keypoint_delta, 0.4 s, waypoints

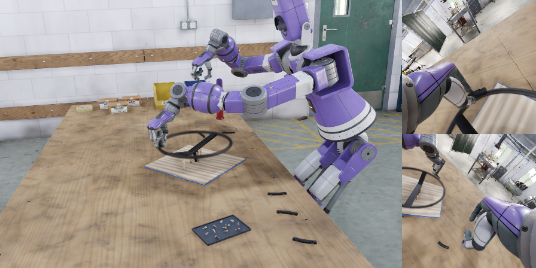R -10 365 1867, 0 100 0, -91 0 -42, 13, tips 17 27 107, 17 67 108, 7 43 74, -10 40 66. L -187 532 1454, 1 100 -4, 89 1 45, 2, tips 14 -30 125, 17 -52 126, 6 -44 67, -10 -41 60. Base. Camera 646, -1 32 95, 100 4 0

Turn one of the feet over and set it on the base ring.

R500500500504500501495500498t500500500i501500500m500500499r500500500 L503507500495500497503500501t501493498i501504498m500500500r500500500
